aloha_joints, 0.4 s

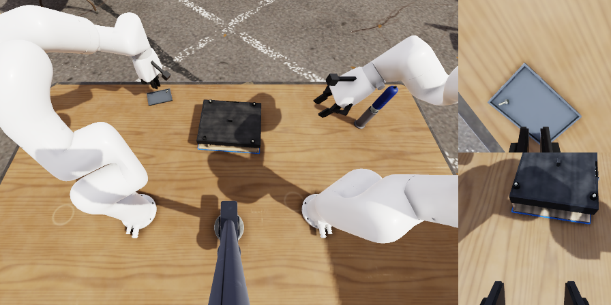R joints 32 -26 -51 141 17 69 -116, 382 -331 208, -5 61 -79, 100 9 0, 52. L joints -33 27 36 109 -20 50 -106, 602 329 99, 0 0 -100, -87 50 0, 10. Head 0 63. Camera -97 0 788, 45 0 -89, 0 -100 0
[-0.570, 0.477, 0.636, 1.902, -0.358, 0.879, -1.855, 0.11, 0.567, -0.448, -0.885, 2.468, 0.298, 1.210, -2.031, 0.58, -0.001, 1.100]

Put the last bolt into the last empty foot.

[-0.613, 0.557, 0.718, 1.876, -0.465, 0.887, -2.320, 0.11, 0.392, -0.430, -0.743, 2.363, 0.044, 1.174, -1.775, 0.58, -0.003, 1.100]
